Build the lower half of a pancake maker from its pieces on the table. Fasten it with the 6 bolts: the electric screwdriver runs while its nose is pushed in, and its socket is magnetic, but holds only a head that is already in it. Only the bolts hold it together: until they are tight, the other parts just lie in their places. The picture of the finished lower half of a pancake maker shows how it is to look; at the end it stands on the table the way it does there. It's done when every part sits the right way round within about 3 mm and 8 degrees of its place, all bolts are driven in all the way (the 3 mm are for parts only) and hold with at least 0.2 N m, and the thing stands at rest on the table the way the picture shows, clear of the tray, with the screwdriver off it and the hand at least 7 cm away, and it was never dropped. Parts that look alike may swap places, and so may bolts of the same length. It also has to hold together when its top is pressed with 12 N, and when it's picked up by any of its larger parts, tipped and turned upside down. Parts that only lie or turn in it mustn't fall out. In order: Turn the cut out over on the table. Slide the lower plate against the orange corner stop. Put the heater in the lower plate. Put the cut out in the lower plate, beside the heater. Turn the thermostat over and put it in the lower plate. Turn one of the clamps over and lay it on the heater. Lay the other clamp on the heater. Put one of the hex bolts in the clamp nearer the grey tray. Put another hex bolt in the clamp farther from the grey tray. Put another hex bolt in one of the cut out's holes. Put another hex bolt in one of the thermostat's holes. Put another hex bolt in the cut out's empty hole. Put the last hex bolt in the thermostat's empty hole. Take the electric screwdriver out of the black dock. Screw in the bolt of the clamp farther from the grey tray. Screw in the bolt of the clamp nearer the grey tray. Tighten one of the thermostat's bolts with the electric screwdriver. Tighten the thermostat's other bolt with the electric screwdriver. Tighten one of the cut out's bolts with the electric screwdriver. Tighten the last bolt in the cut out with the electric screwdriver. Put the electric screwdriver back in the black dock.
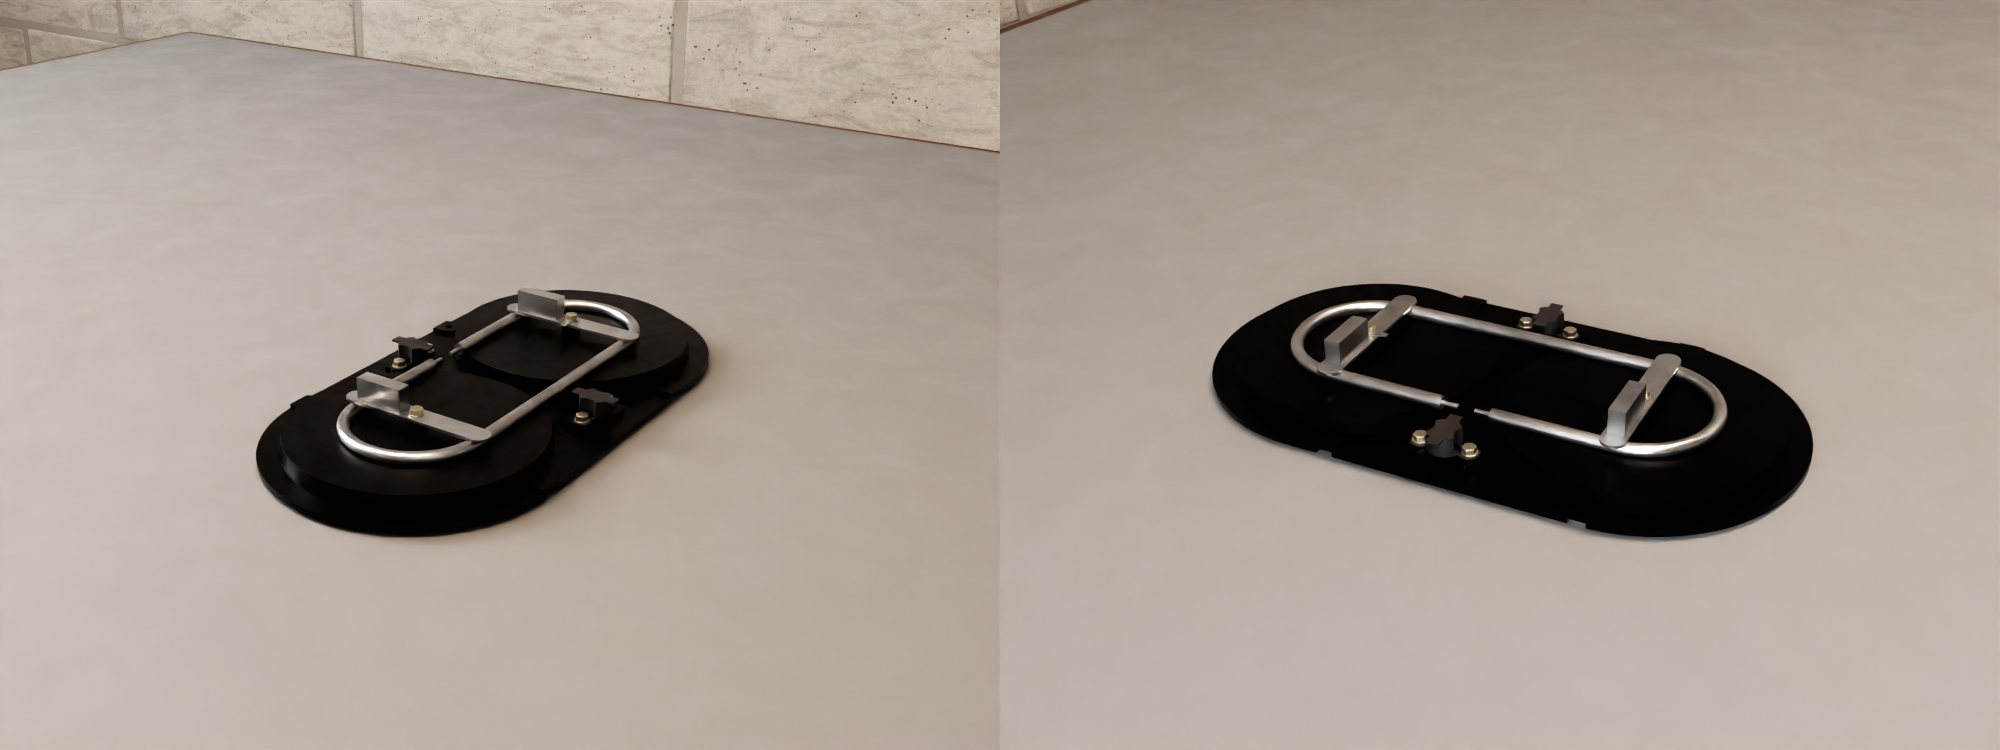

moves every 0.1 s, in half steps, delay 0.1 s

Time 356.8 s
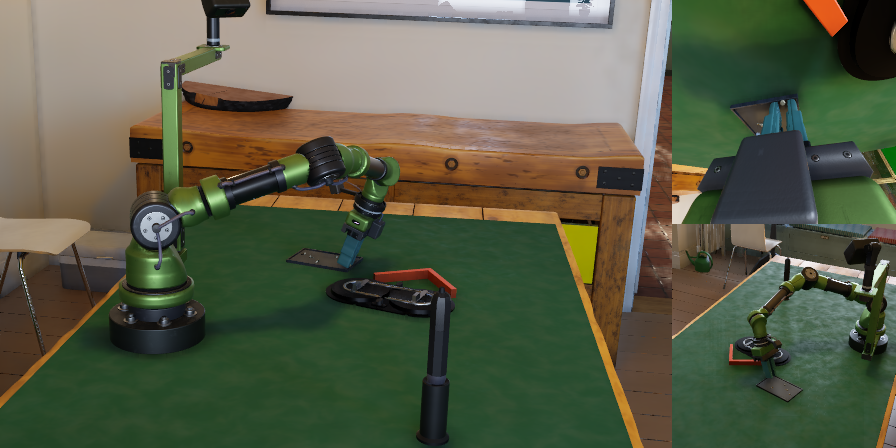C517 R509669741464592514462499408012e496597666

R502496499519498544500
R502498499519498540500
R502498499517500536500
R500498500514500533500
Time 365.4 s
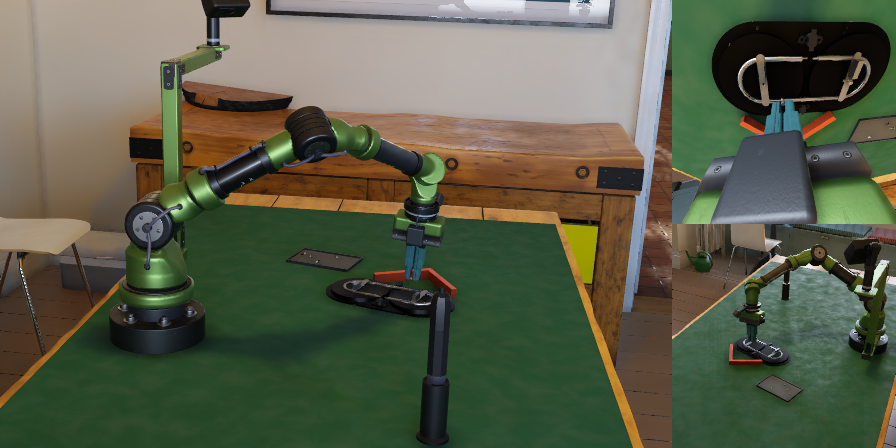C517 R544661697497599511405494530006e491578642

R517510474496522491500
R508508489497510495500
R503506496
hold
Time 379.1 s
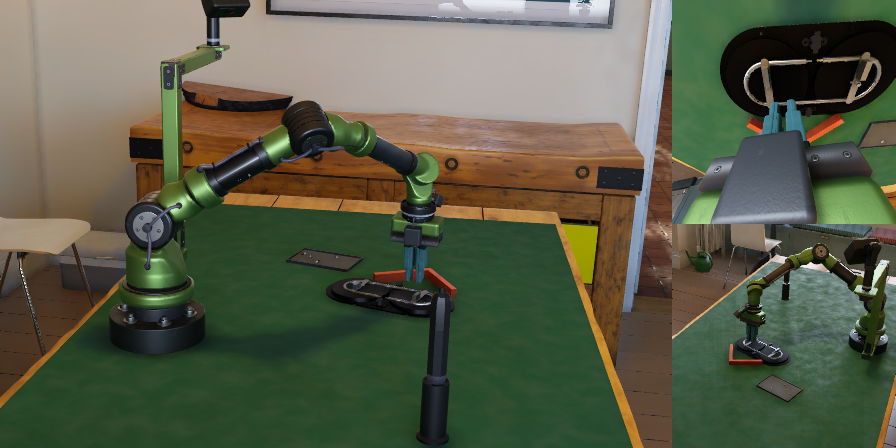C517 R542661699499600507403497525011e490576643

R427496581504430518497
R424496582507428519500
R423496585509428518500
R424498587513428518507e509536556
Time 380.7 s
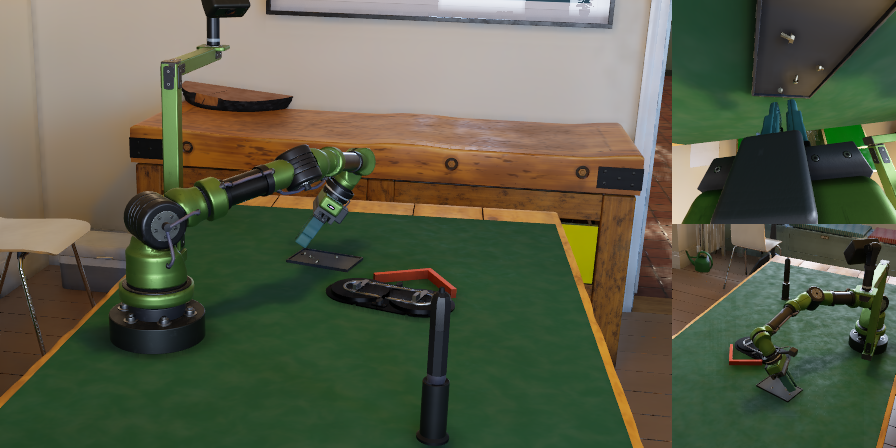C517 R484665761444583497504499400012e484605692

hold
hold
hold
hold
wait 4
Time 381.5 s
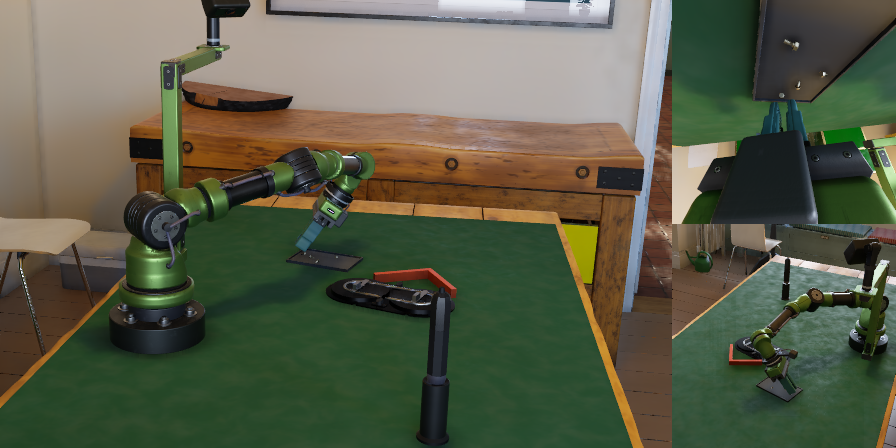C517 R484666761444583497504500400012e484606692

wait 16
R500502500
R502506499
R502510499
R502512499e505514497
R500514500
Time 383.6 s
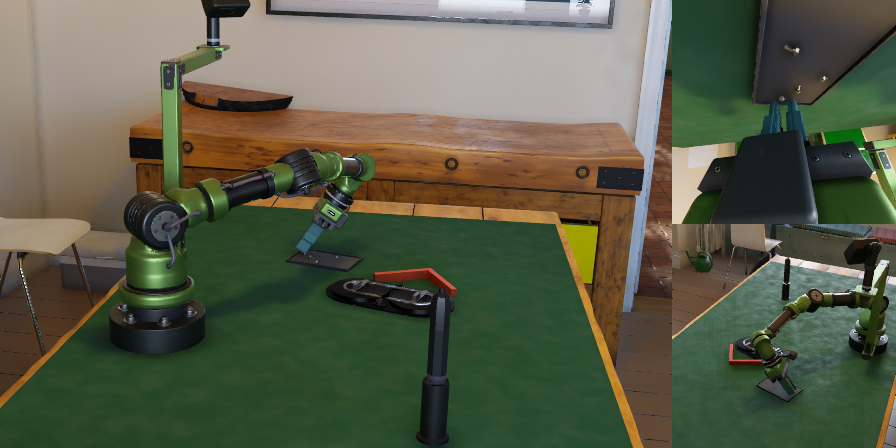C517 R484668761445583497505500400012e484606692

hold
R500504500
R500502500500500500488
hold
hold
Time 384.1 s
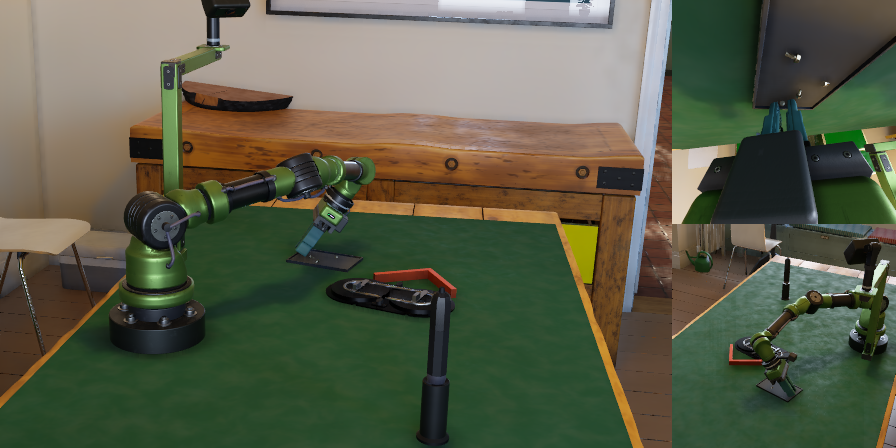C517 R484669761444583497504500400012e485608692

hold
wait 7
R500500500
R500496500
R505490496498502496500
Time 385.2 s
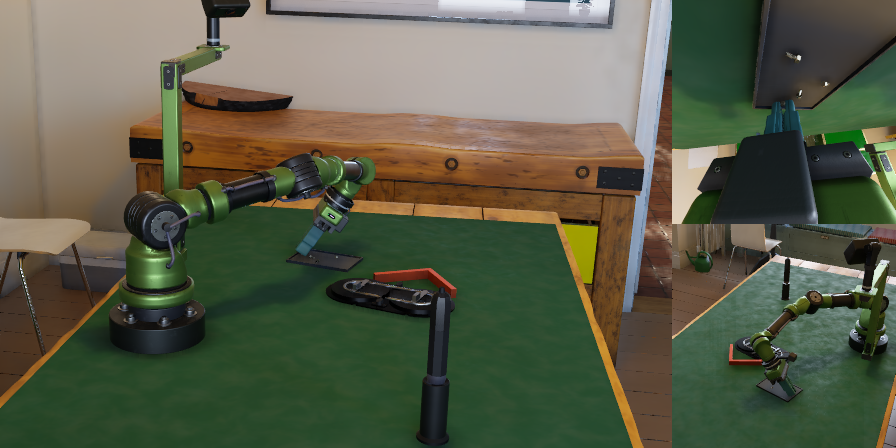C517 R484669761444583497504500400006e485608692

R516484486498508490500
R534484473494516478500
R557492457491526467500
R575500447488534457500
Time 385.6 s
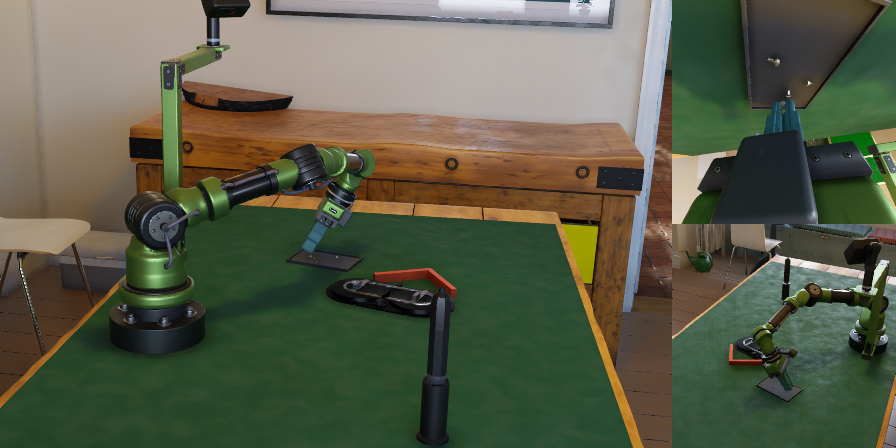C517 R489666757454589499496497400006e487603688

R583506441491538453500
R576508446495536456500e510450442
R561512456496530464500
R541512470499522474500
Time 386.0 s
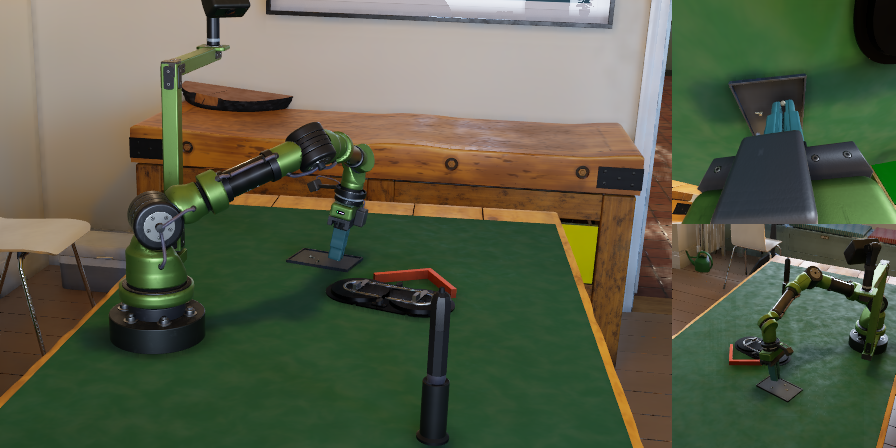C517 R505668745485599502469497405006e490590674

R520510482500512487500
R506506493
R501504497
R500502500
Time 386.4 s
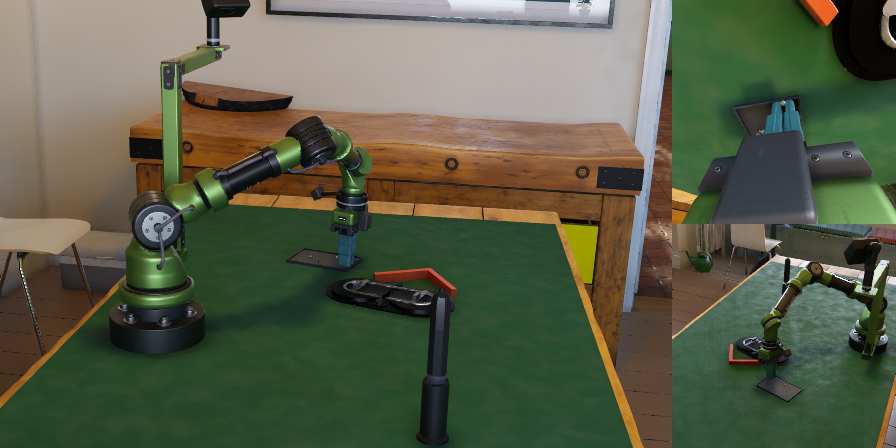C517 R509670742494600503461500408006e491587670

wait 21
R502502499500500500515
R502502499500500500506
hold
R500502500
hold
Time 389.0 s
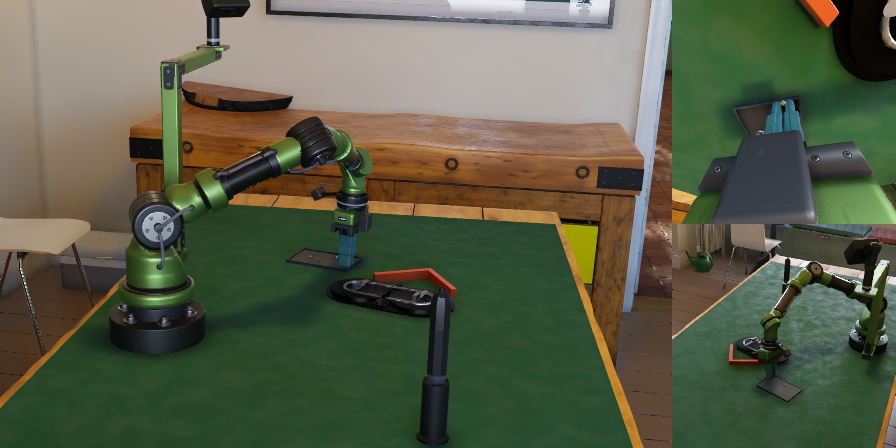C517 R510670742494600503462500408011e491587670

hold
hold
hold
hold
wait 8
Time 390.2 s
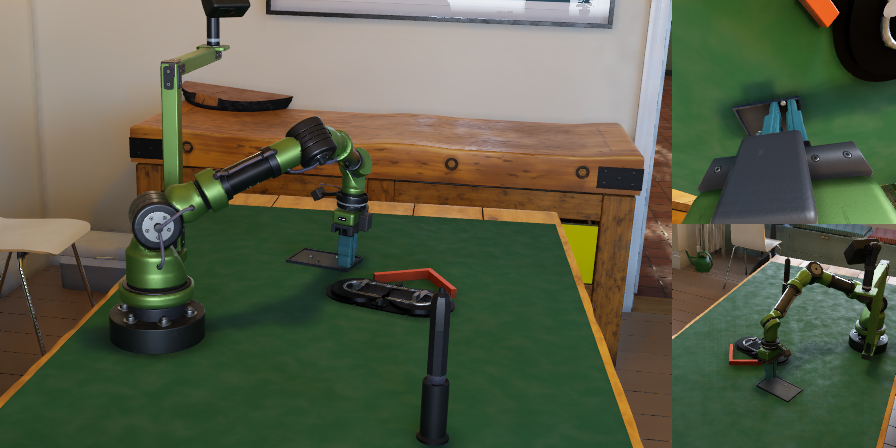C517 R510670742494600503462500408012e491587670

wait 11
R500500500503500507500
R500498500507500519500
R502498499511500528500
R502498499516500534500
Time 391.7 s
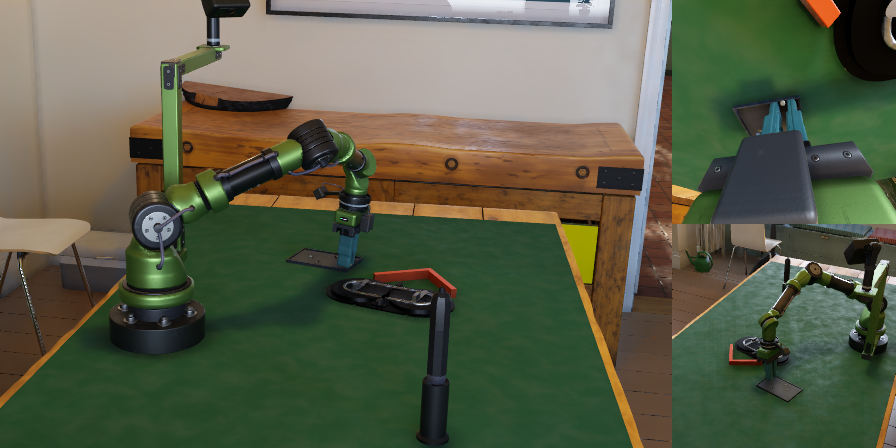C517 R509670742488599505461500408012e492589669

R502498499518502538500
R500498500518502542500
R501498502519500544500
R501498502520500546500e514570502
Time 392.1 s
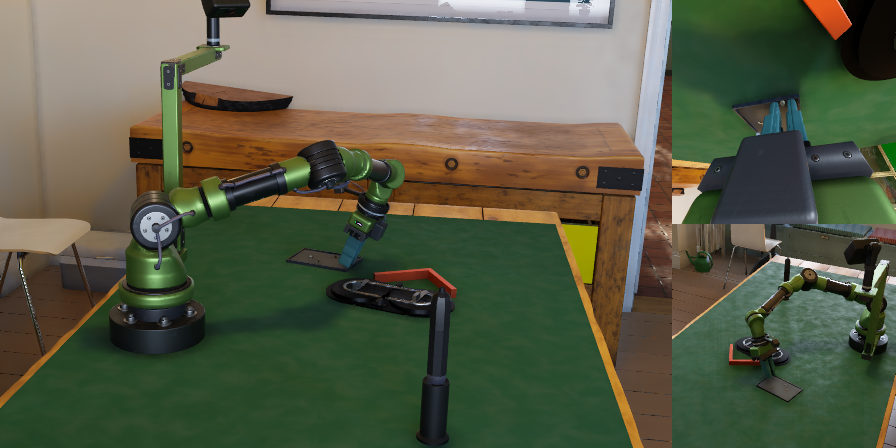C517 R509669742461590517461500408012e496598666

R503498501519500544500
R502498499519500540500
R500498500516500534500
R501498502515500531500
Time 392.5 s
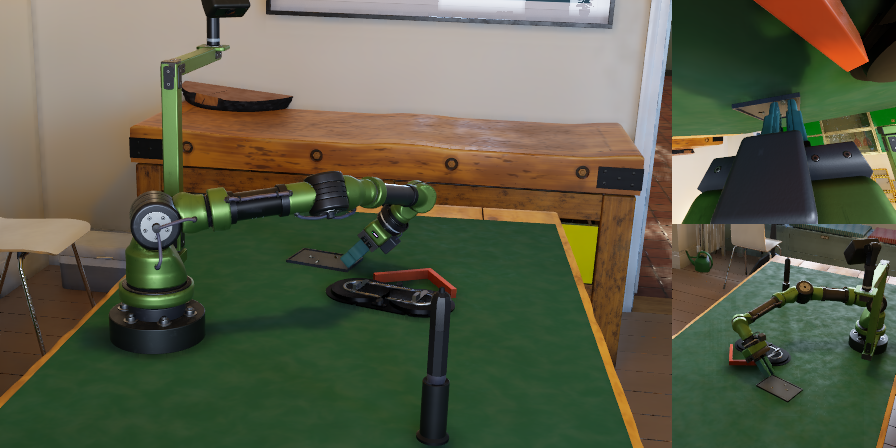C517 R510668742434570528461500408012e498612668

R501500502509500520500
R502500499504500509488
hold
hold
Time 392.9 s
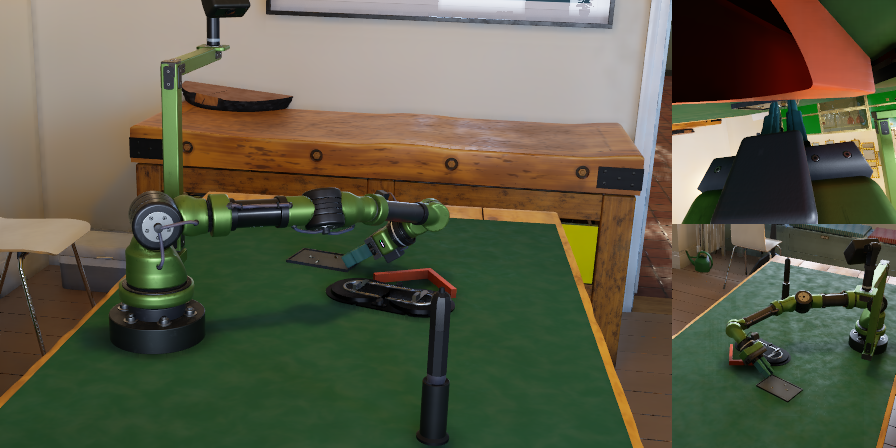C517 R510667742424557533461500408012e497619672

hold
hold
hold
hold
hold
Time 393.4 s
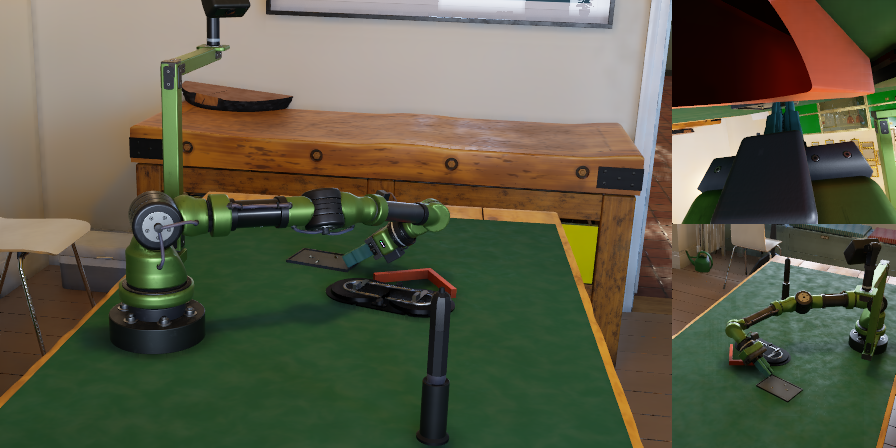C517 R510667742424557533461500408006e497619672

hold
hold
hold
hold
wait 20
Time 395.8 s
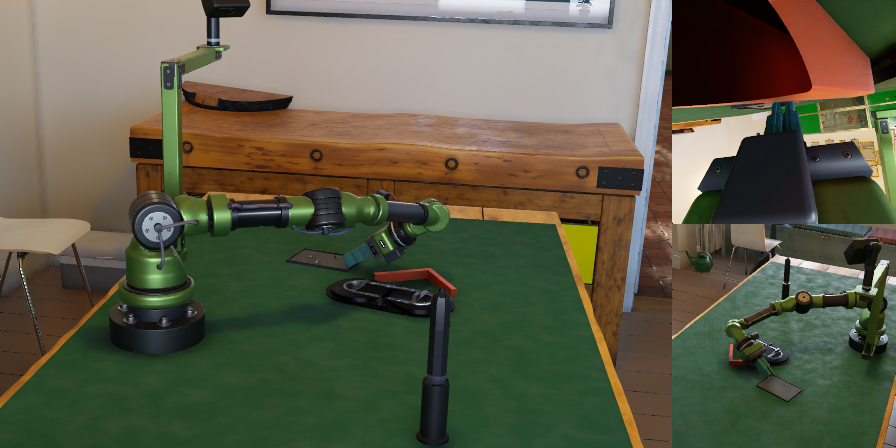C517 R510667742424557533461500408006e497619672

hold
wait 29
R500494500
R500488500
R501476497499500498500
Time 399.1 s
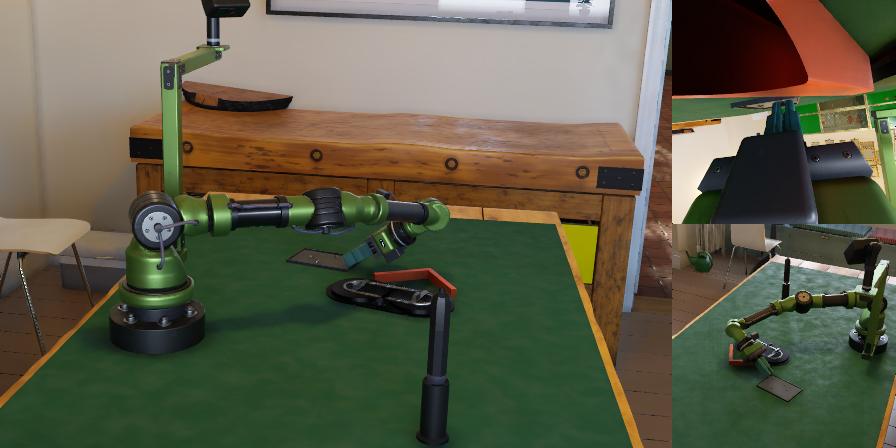C517 R510667742424557532461500408006e497619672

R503466492497500495500
R510464480494500487500
R520466466488500479500
R531476452483502468500
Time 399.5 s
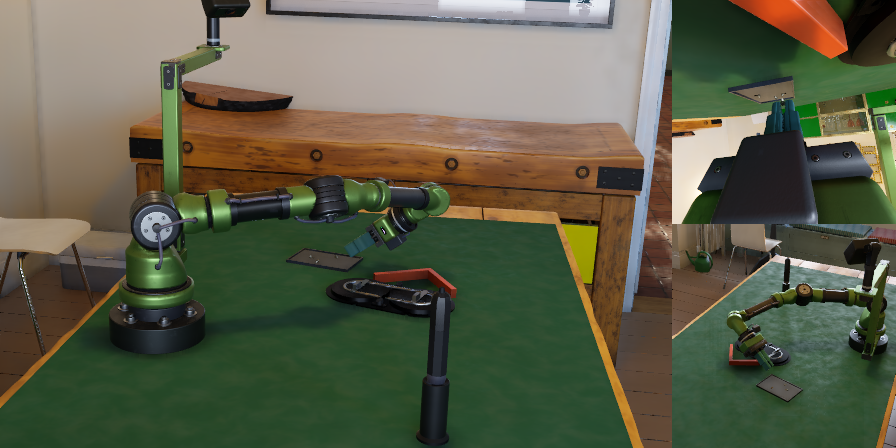C517 R512660739429563531461500408006e498613668

R538486440480502457500e502428439
R545496430477502451500
R548504429475502448500
R548510429475502448500
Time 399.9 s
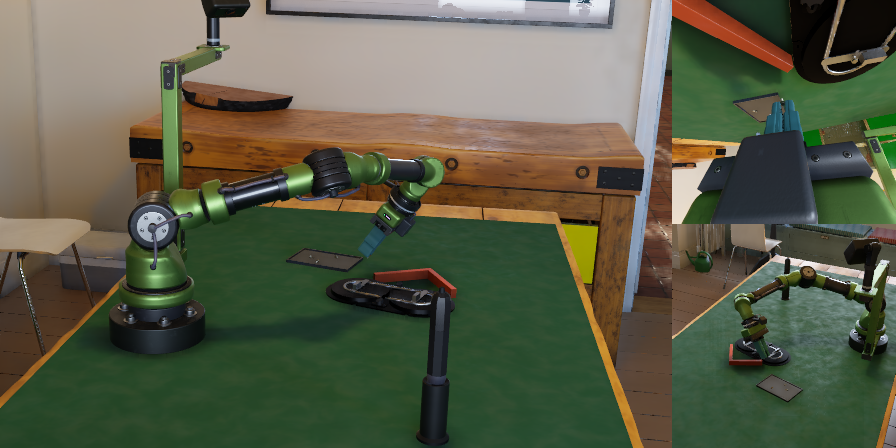C517 R520658726453586520459499409006e498598657

R545510432479502450500
R537516443483502459500
R529522458485502469500
R518526474491502480500
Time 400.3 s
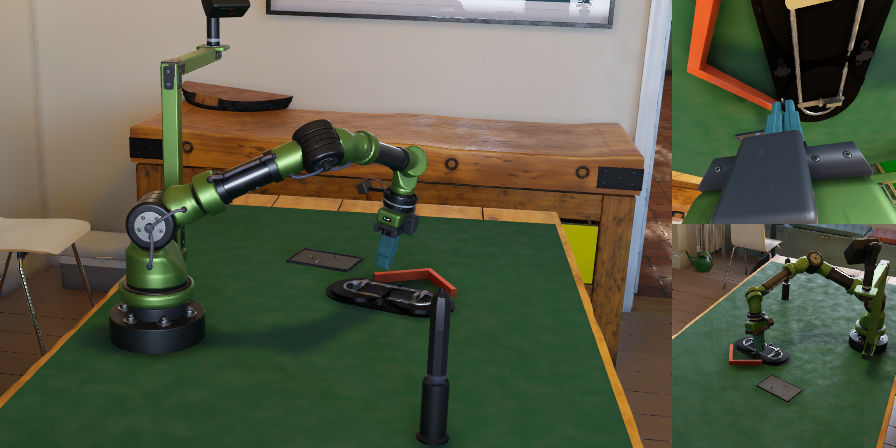C517 R529661713485599507457500410006e494584648

R508524489
R503520496499500498500
R500514500
R500508500e505508497
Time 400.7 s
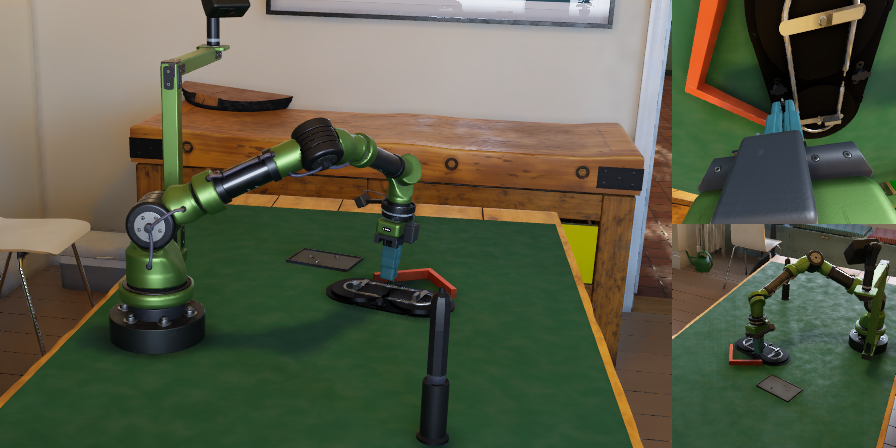C517 R531666710491600505457500410006e494583647

hold
hold
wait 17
R501502502
R503504501
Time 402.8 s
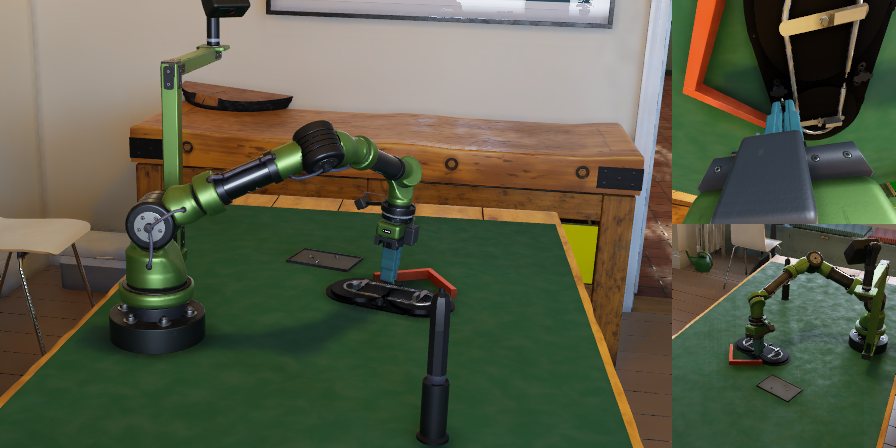C517 R531666710491600505457500410006e494584647

R503506501
R503506501
R501506502
R500504500
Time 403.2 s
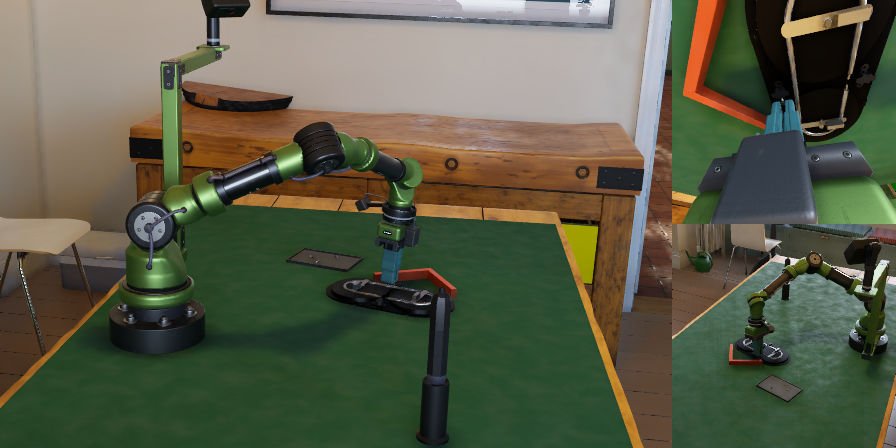C517 R532667711491600505457500410006e495585647

R500504500
R500504500
R500504500
hold
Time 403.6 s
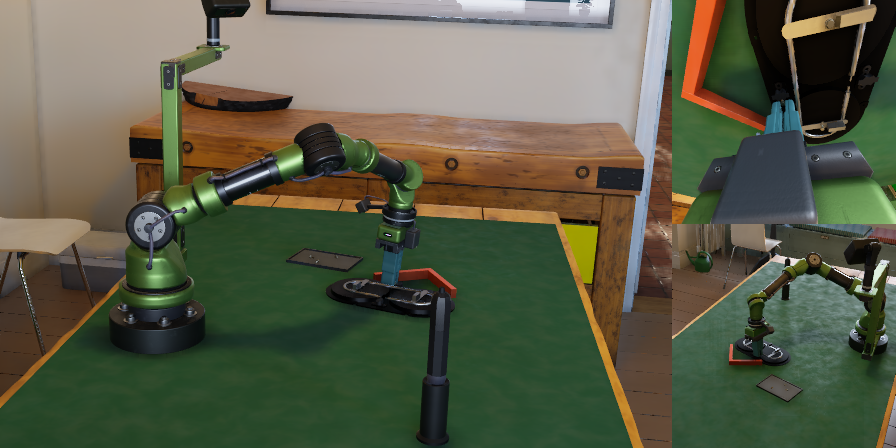C517 R532668711491600505457500410006e495586647

hold
hold
hold
R500498500500500500514
